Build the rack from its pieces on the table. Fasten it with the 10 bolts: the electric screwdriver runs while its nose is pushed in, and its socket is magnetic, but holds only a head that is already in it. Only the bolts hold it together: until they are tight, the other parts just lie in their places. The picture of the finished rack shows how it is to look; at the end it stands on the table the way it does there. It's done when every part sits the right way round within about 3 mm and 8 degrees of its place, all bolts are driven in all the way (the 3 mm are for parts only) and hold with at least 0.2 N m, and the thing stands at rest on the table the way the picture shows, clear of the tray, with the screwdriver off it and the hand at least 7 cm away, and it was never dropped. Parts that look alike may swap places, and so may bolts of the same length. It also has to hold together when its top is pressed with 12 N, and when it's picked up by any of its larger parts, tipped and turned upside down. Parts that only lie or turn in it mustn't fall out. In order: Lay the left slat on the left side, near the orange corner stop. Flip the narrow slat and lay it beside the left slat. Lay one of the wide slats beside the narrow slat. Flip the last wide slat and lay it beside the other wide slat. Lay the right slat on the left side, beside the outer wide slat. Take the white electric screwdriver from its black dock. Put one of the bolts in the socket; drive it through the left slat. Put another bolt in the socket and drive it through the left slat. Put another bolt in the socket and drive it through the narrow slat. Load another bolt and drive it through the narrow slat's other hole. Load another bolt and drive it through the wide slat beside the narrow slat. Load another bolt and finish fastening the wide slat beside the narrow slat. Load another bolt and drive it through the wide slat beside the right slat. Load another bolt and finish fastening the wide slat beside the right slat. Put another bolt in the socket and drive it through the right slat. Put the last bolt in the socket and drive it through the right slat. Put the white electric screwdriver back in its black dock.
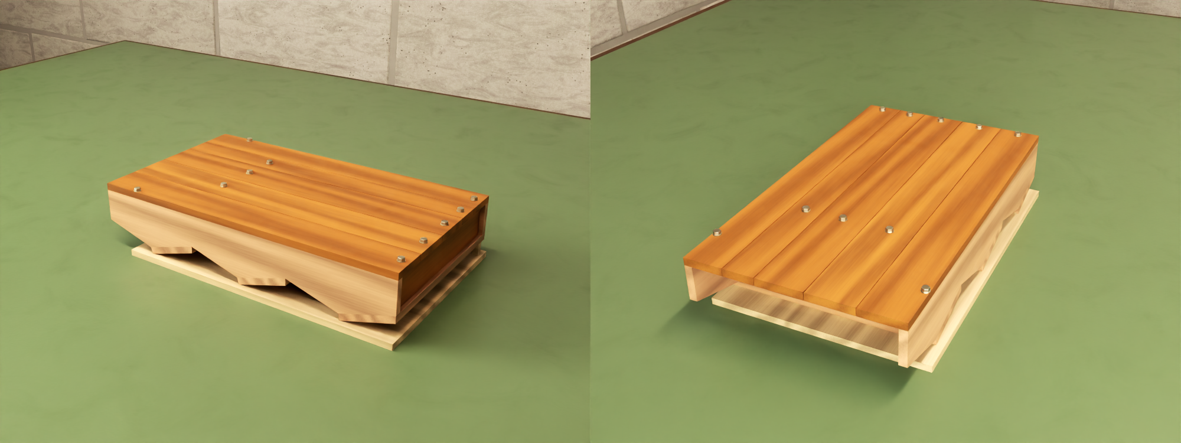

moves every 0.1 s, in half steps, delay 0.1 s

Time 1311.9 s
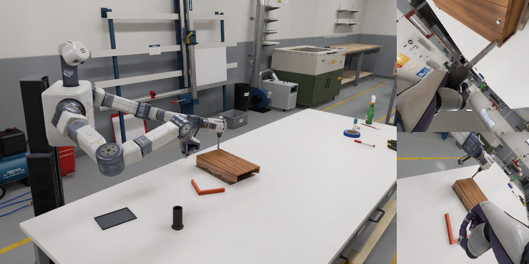C518 R493652608500600500541500591000t518541606i519553608m507543570r490541562l478540556e423623536 L547650723555510583420479556000t535436603i520461566m505462566r491468564l478470563e429633734

Ll499489485
hold
R498498499
R494488493 L500494500i501494492r498490491
R489476482 L498486501
R482462468500508500500 L498476499
R474454453500518500500 L496468493498502501500
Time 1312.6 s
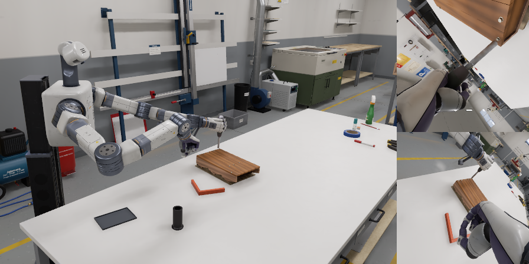C518 R492650606500600500542500591000t518541606i519553608m507543570r490541562l478540556e422622535 L547649724555510583420480556000t535436603i521461566m505462566r491468564l478470563e429633735

R466450439500532500500 L492464479500506500500m500492494
R458454429500544500500 L487462462500512500500
R452460422500556500500 L483464440500518500500
R452464422500562500500 L479466421498522499500i500494492e501490510
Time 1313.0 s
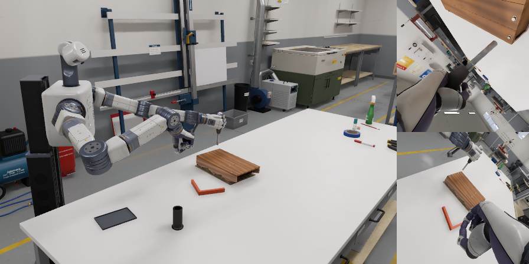C518 R485640594500600500562500579000t518541606i519553608m507543570r490541562l478540556e412617526 L546643718560510580423479560000t535436603i521461566m506462566r491468564l478470563e429631737

R457470429500558500500 L476470405498528499500
R466474441500550500500 L475472401500530500500
R476482459501538502500 L478478409500528500500
R484488475501524502500 L481482426500522500500
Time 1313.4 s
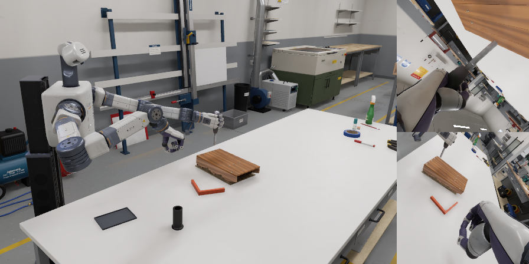C518 R477635580501600500586499550000t518541606i519553608m507543570r490541562l478540556e397610517 L542637700574509567435480574000t535436603i520461566m506462566r491468564l478470563e429630738

R492494488500512500500 L485486448498516501500l500489484
L490490467498510501500
R500500500 L496494485
hold
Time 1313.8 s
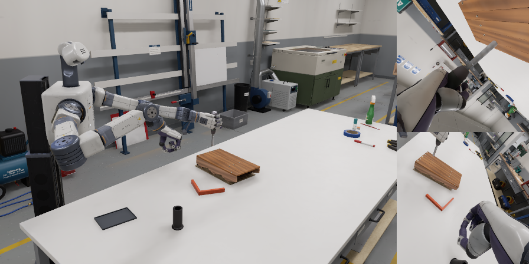C518 R476634578500600500590500543000t518541606i519553608m507543570r490541562l478540556e393608516 L539635690580509560443480580000t535436603i520461566m506462566r491469564l479470562e429630737

hold
L498498501r499490492l499489485
hold
hold
hold
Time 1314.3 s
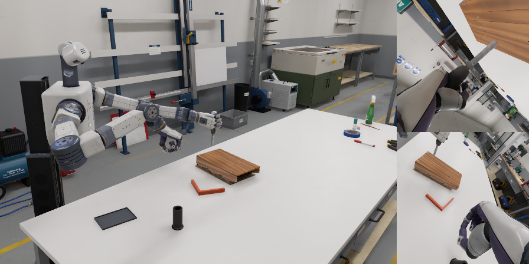C518 R476634578500600500590500543000t518541606i519553608m507543570r490541562l478540556e393608516 L539634690580509559443481580000t535436603i520461566m506462566r491468564l479470563e429630737

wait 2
L500498500 B500499498
Li500494492 B497497490
B492494477
B488490463
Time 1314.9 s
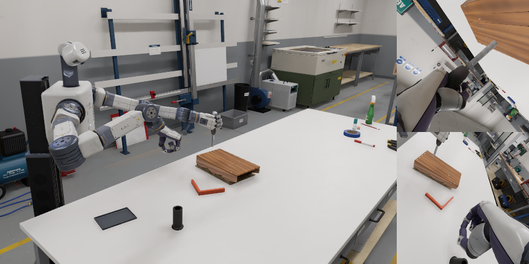C518 R474634575500600500591500542000t518541606i519553608m507543570r490541562l478540556e392608515 L540635686581510558444480581000t535436603i520461566m506462566r491468564l479470563e430630736

L494494493500502500500 B484486451
Lm499492494 B481482440
B479478431
B478475425
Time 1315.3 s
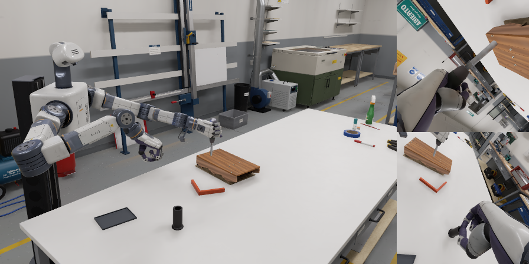C518 R455634550500600500596500528000t518541606i519553608m507543570r490541562l478540556e368608503 L536635649589509544458480589000t535436603i520461566m505462566r491468564l479470563e435630718

B479474423
B480472421
B482472423
B485473429
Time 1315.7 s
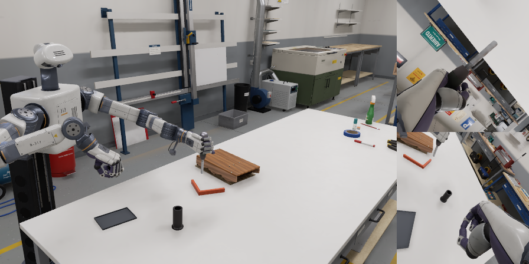C518 R421634515501600500600499505000t518541606i519553608m507543570r490541562l478540556e326608490 L522635593597509524479480596000t535436603i520461566m505462566r491468564l479470563e439630684

B488475437
B491478445
Lm500492494 B494483456
B496488469
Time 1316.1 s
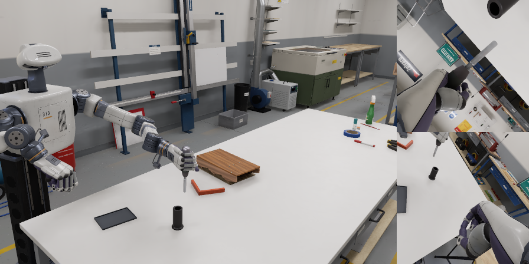C518 R391634491501600500599499488000t518541606i519553608m507543570r490541562l478540556e291608484 L504634551599509506496480598000t535436603i520461566m505462566r491468564l479470563e438630653

B498494484
hold
hold
hold
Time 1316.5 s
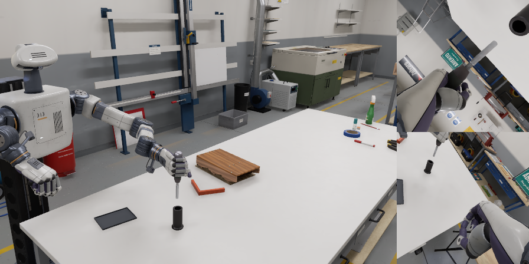C518 R383634487501600500599499484000t518541606i519553608m507543570r490541562l478540556e280608484 L500634541600509502500480598000t535436603i520461566m506462566r491468564l479470563e437630644

Lr498490491
hold
hold
hold
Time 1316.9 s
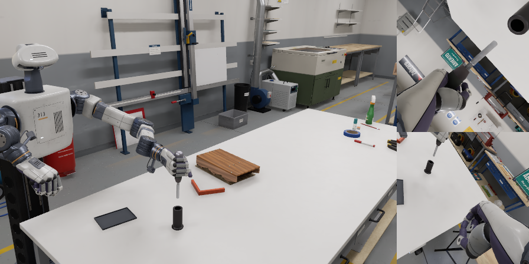C518 R384634487500600500599500484000t518541606i519553608m507543570r490541562l478540556e280608484 L500634542600509502500480598000t535436603i520461566m506462566r491469564l479470563e437630644

hold
hold
hold
hold
hold
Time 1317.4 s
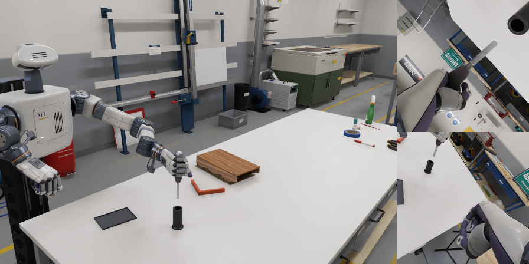C518 R384634487500600500599500484000t518541606i519553608m507543570r490541562l478540556e280608484 L500634542600509502500480598000t535436603i520461566m506462566r491469564l478470563e437630644

Lr499490492
hold
L500500500
L500506500
L499514502
L499526502
L499532502
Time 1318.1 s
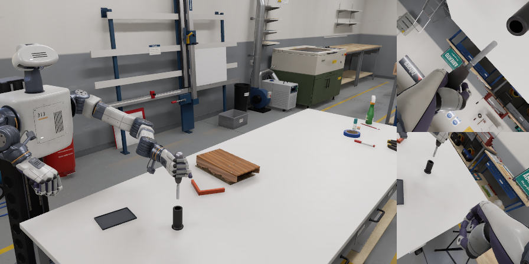C518 R384634487500600500599500484000t518541606i519553608m507543570r490541562l478540556e280608484 L500636542600509502500481598000t535436603i520461566m506462566r491468564l479470563e437630644

L499536502
L499532502
L499528502
L501516502500498500500
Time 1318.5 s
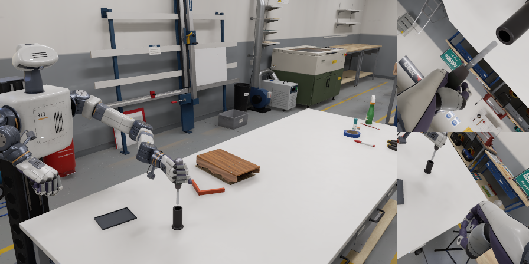C518 R384634487500600500599500484000t518541606i519553608m507543570r490541562l478540556e280608484 L500643542600509502500480598000t535436603i520461566m506462566r491468564l479470563e436634645

L501508502l499489486
hold
hold
hold
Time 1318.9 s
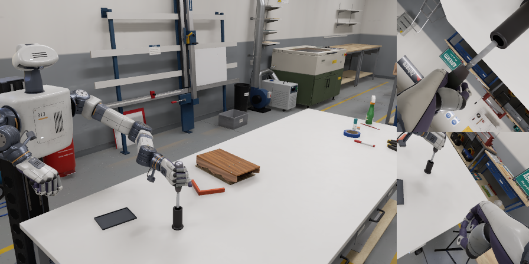C518 R384634487500600500599500484000t518541606i519553608m507543570r490541562l478540556e280608484 L500645543600509503499480598000t535436603i520461566m506462566r491468564l478470563e435636645

hold
hold
Lm499492494
hold
hold
Ll500489485
hold
hold
Ll499489485
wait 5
L500500500
L500506500
L500516500
L500524500
L500530500m500492494
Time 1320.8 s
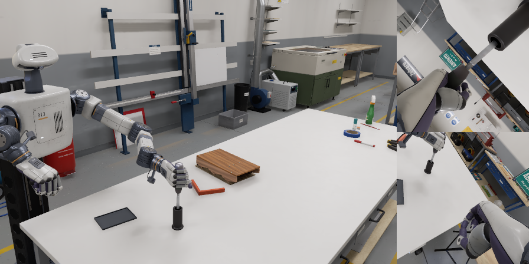C518 R384634487500600500599500484000t518541606i519553608m507543570r490541562l478540556e280608484 L500647543600509503499480598000t535436603i520461566m505462566r491468564l478470563e435636644

L498536501r498490491
L498540501
L498540501
L498536501l499489484
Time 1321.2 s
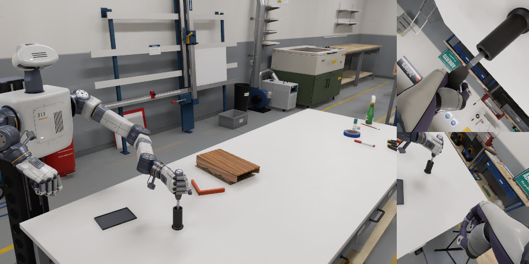C518 R384634487500600500599500484000t518541606i519553608m507543570r490541562l478540556e280608484 L500654543600509503499480598000t535436603i520461566m505462566r491468564l478470563e433640644

L498536501r499490491
L498528501
L500522500
L500512500
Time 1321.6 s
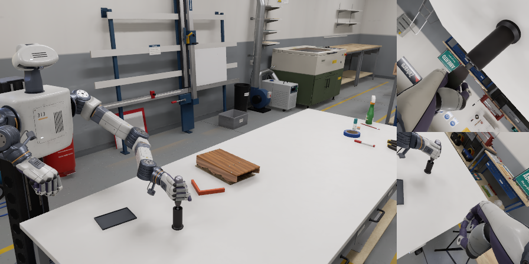C518 R384634487500600500599500484000t518541606i519553608m507543570r490541562l478540556e280608484 L500662543600509503499480598000t535436603i520461566m506462566r491469564l478470563e431644644

L500504500
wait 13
L500500500r498490492
L500502500
L500504500
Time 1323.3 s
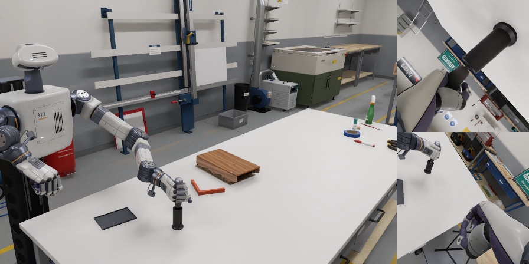C518 R384634487500600500599500484000t518541606i519553608m507543570r490541562l478540556e280608484 L500662543600509503499480598000t535436603i520461566m506462566r491469564l478470563e431644643

L500504500
L500504500
L498506501r499490492
L498508501
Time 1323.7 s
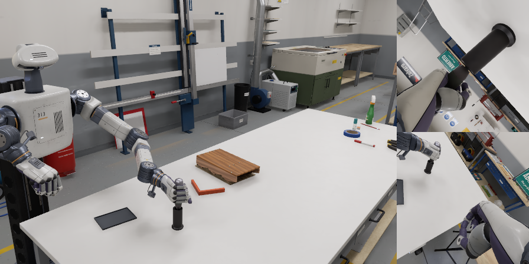C518 R384634487500600500599500484000t518541606i519553608m507543570r490541562l478540556e280608484 L500663543600509503499480598000t535436603i520461566m506462566r491469564l478470563e430644643

L498508501m499492495
L500508500
L500508500
L500498500
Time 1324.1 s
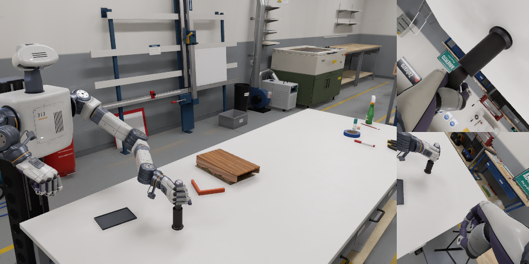C518 R384634487500600500599500484000t518541606i519553608m507543570r490541562l478540556e280608484 L500665543600509503499480598000t535436603i520461566m505462566r491468564l478470563e430645643

hold
hold
Lm500492494
hold
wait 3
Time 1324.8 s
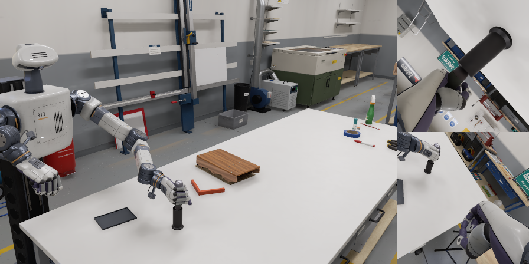C518 R384634487500600500599500484000t518541606i519553608m507543570r490541562l478540556e280608484 L500665543600509503499480598000t535436603i520461566m506462566r491468564l478470563e430645643

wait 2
L500500500500500500500i500498500m500498499r500496497l500496495
Lt499507508i500505513m500499505r499497498
Lt497523518i500494541m500494528r499498511l500497502
Lt493553522i502463557m499471550r497478545l499492524
Lt485556513i502439545m498440549r496448555l495464542
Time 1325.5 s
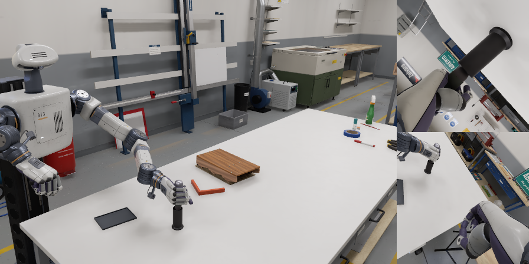C518 R383634487500600500599500484000t518541606i519553608m507543570r490541562l478540556e280608484 L500665543600509502499480598000t535446613i521465583m506462577r490468568l477469567e430645643

Lt484547502i500448516m499447527r497429538l494433531
Lt488528496i500471498r499447510l495438509
Li499486496m500484499r501476498l499469495
Lm500489499r501493498l500489495
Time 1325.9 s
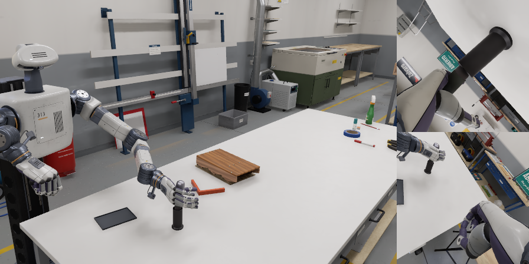C518 R384634487500600500599500484000t518541606i519553608m507543570r490541562l478540556e280608484 L500665543600509503499480598093t517509624i521400626m504403626r487397623l472402605e430645643

Ll500495498
Li500500501
hold
Li501500500
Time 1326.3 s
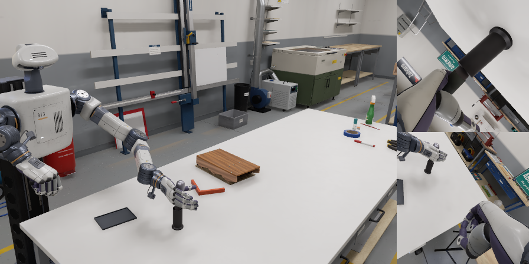C518 R384634487500600500599500484000t518541606i519553608m507543570r490541562l478540556e280608484 L500665543600509503499480598096t516512623i521394624m504394625r488394622l472396603e430645643

Rt500497500i500502500m500500501l501500501 L496500499i500499500
Rt499490501i498511501m500500502r500500502l500500502 L487500500
Rt499481500i498519500 L472500498500502500500
Rt499483501i498518500m500500502r500500502l500500502 L459500495
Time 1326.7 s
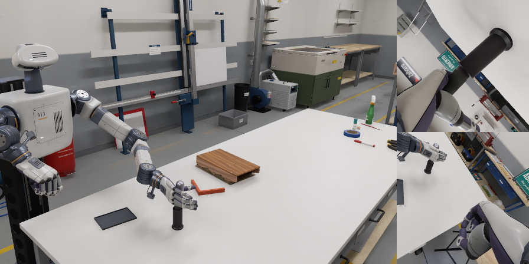C518 R384634487500600500599500484000t517538606i519556608m507543571r490540563l479540557e280608484 L499665543600509503499480598096t516512623i521395624m504394625r488394622l472397603e430645643

Rt500489499m500500503r500500502 L444496493
Rt500495500 L431494493
Rl500500501 L427488492
L429478492
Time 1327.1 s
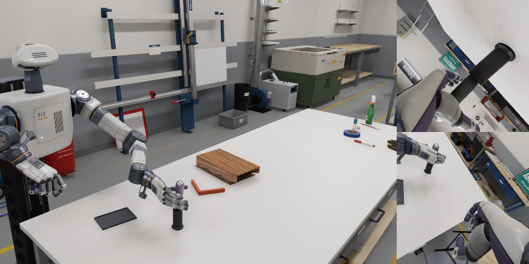C518 R384634487500600500599500484023t517521606i517574608m507543574r490540566l479540559e280608484 L489664542600509502500480598096t516512623i521394624m504394625r488394622l472397603e428648645

L438458493
L444440493
L453424495e511478488
L461422495
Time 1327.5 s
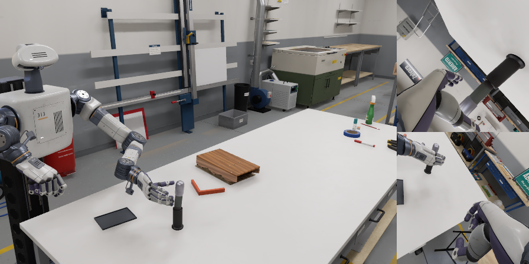C518 R384634487500600500599500484024t517520607i517574608m507543574r490540566l478539559e280608484 L476657540600509502500480598096t516512623i521394624m504394625r488394622l472397603e428649644

L472434496
L480452495
L489472499
hold
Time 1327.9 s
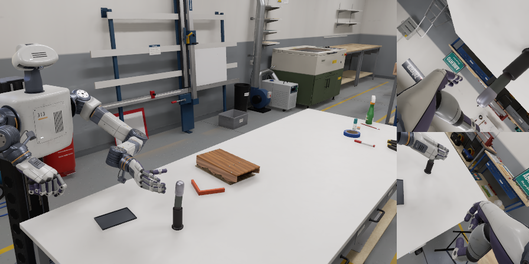C518 R384634487500600500599500484024t517520607i517574608m507543574r490540566l478540559e280608484 L469644539600509502500480598096t516512623i521394624m504394625r488394622l472397603e430644642

hold
hold
hold
hold
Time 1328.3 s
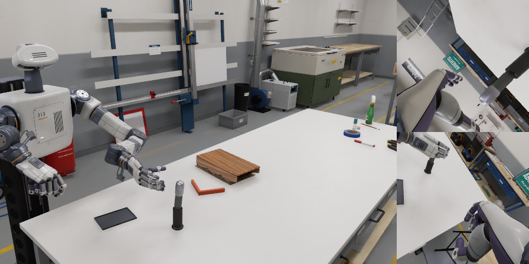C518 R384634487500600500599500484024t517520607i517574608m507543574r490540566l478539559e280608484 L469643539600509502500480598096t516512623i521394624m504394625r488394622l472397603e430644642

hold
hold
hold
hold
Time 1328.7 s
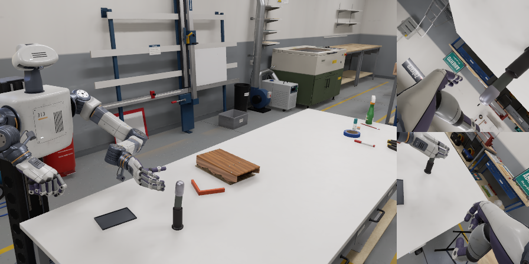C518 R384634487500600500599500484024t517520607i517574608m507543574r490540566l478539559e280608484 L469643539600509502500480598096t516512623i521394624m504394625r488394622l472397603e430644642

hold
hold
hold
hold
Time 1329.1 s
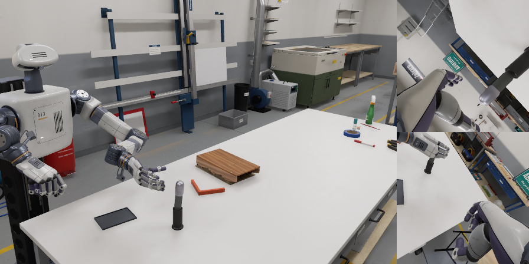C518 R384634487500600500599500484024t517520607i517574608m507543574r490540566l478540559e280608484 L469643539600509502500480598096t516512623i521394624m504394625r488394622l472397603e430644642

done
